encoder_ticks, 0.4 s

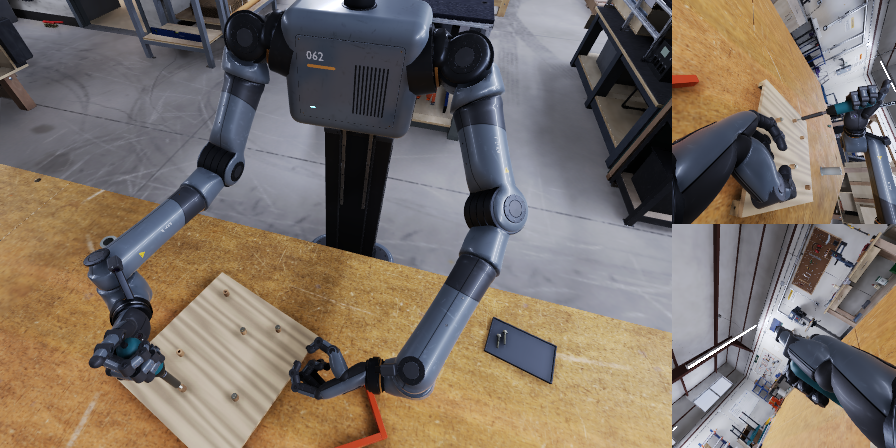R joints 25 14 11 70 114 -58 -1, 679 -149 1033, 3 97 23, 99 -6 14, 0, tips 69 94 79, 24 43 83, 6 39 78, -12 32 70. L joints 39 33 -46 58 136 -57 14, 573 24 870, -44 -90 4, -78 41 47, 10, tips 17 -28 107, 26 -65 109, 6 -44 75, -13 -40 66. Torso joints 705. Base. Camera 780 136 1542, -63 -15 -76, -25 97 2
2328,2208,2178,2846,3344,1392,2040,0,69,94,79,24,43,83,6,39,78,-12,32,70,2491,2418,1519,2708,3599,1399,2205,10,17,-28,107,26,-65,109,6,-44,75,-13,-40,66,705,0,0,2048

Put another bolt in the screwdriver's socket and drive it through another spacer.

2329,2206,2181,2834,3344,1386,2028,0,66,95,79,24,43,78,6,40,73,-12,35,65,2490,2419,1519,2709,3599,1400,2205,10,17,-28,107,25,-65,108,6,-44,74,-13,-40,66,705,0,0,2048
